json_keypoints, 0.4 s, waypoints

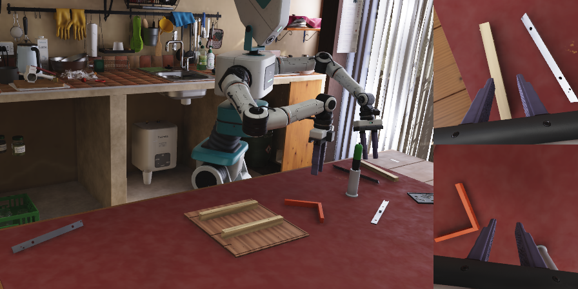R 410 -280 114, 0 0 -100, 27 96 0, 38. L 609 150 68, 21 -24 -95, -80 -60 -3, 44. Base. Camera 521 -1984 702, -27 92 -29, 95 30 5
{"right": {"points": [409.8, -280.5, 234.2, 402.0, -307.7, 114.1, 417.3, -252.0, 114.3]}, "left": {"points": [583.5, 179.4, 181.2, 583.5, 131.3, 66.7, 634.6, 169.3, 68.5]}, "base": [0.0, 0.0, 0.000]}

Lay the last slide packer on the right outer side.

{"right": {"points": [409.9, -280.4, 233.9, 402.0, -307.8, 113.8, 417.4, -252.0, 114.0]}, "left": {"points": [592.2, 206.9, 162.6, 598.3, 152.6, 51.1, 645.8, 195.3, 51.2]}, "base": [-0.2, 0.0, 0.000]}
